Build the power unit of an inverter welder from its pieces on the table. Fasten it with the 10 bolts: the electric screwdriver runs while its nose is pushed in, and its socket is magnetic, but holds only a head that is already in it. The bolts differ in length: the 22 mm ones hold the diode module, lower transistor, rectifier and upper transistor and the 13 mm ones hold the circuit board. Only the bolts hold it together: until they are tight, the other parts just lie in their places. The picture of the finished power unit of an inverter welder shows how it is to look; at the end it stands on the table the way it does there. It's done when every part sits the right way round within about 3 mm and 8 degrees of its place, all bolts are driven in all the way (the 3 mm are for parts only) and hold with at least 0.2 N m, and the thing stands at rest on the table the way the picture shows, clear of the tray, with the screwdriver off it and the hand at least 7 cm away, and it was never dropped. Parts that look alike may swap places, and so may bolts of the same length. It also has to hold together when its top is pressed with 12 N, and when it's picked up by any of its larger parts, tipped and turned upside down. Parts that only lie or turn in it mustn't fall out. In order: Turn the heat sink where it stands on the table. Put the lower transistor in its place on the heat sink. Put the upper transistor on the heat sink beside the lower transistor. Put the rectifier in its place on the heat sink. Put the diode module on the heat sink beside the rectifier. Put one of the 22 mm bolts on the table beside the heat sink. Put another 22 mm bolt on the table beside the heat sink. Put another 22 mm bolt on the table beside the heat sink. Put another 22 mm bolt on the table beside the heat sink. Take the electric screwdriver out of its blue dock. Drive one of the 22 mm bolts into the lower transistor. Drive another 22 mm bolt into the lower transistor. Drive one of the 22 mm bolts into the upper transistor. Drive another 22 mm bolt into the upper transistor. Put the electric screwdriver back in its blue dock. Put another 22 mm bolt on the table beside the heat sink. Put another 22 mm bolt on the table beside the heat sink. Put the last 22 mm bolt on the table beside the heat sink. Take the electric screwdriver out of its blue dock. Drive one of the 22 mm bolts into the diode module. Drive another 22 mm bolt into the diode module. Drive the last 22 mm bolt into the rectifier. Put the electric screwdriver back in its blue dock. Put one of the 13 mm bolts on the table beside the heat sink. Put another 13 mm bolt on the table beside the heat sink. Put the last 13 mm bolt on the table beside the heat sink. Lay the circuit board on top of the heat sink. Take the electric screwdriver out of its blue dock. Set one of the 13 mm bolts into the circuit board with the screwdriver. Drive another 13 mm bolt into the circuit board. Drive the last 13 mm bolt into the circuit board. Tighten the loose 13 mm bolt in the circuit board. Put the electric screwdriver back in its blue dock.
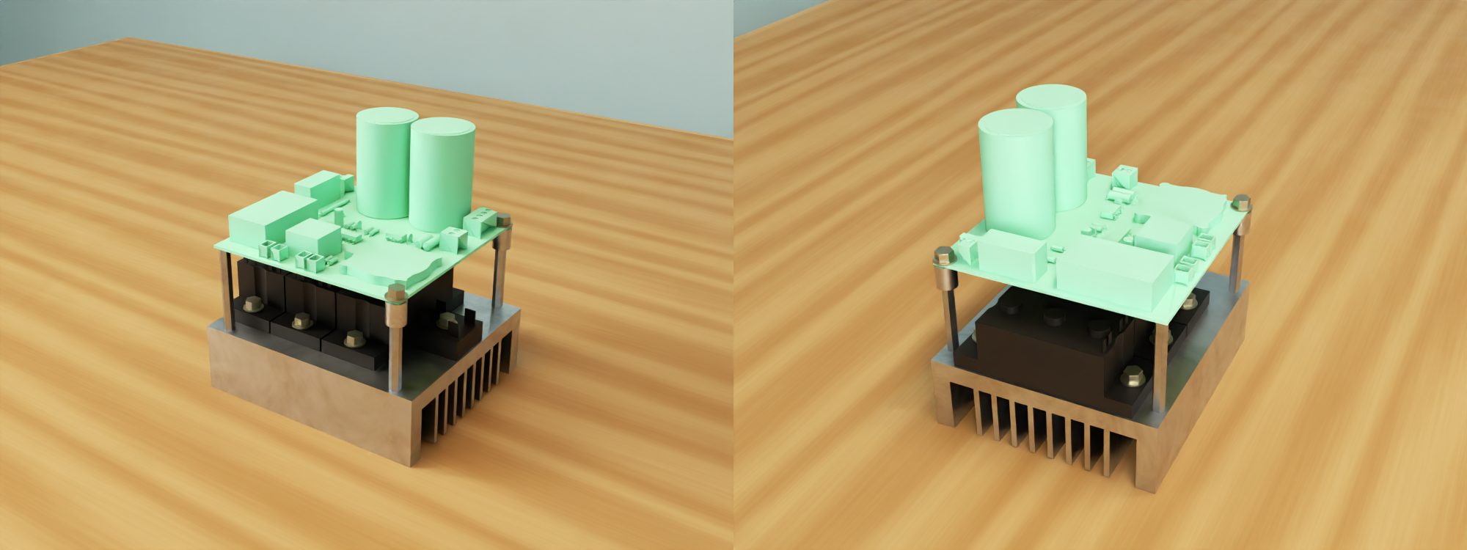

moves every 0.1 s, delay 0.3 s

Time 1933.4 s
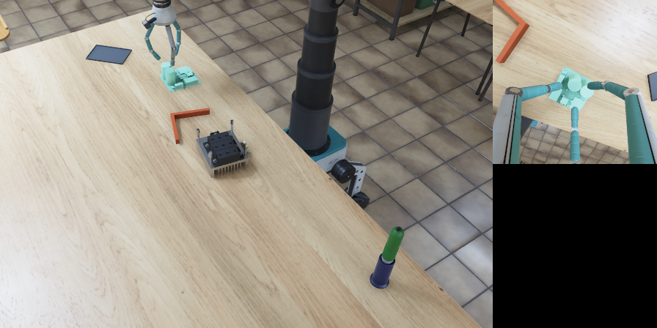C547 R435763620504600502459500591057t500465700i530517700m470517700e453674709

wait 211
R501502499
R502506499500499500500
R502514498499498500500
R502521498499497500500
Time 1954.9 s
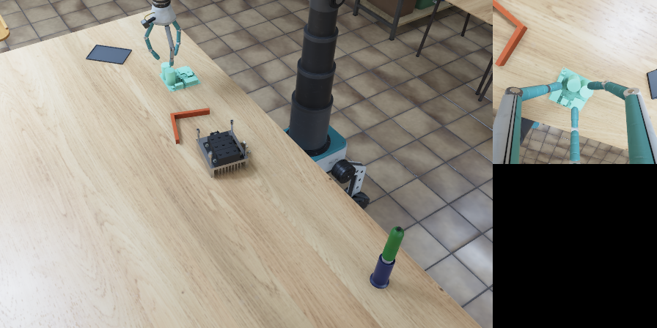C547 R435763620504600502461500592057t500465700i530517700m470517700e453674709

R502528498499497500500
R502531498500497501500
R501529499
R501525500e503507496
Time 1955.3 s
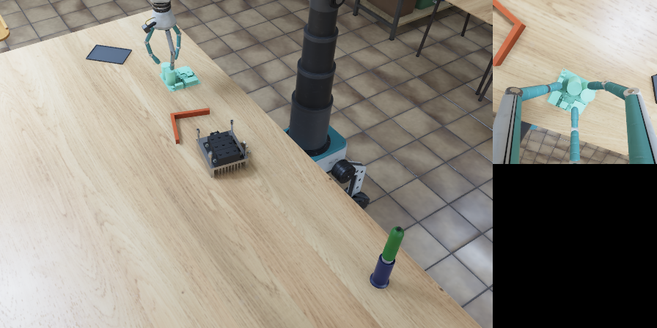C547 R435768619504600501459500591057t500465700i530517700m470517700e453676708

R502519500
R502512500
hold
hold
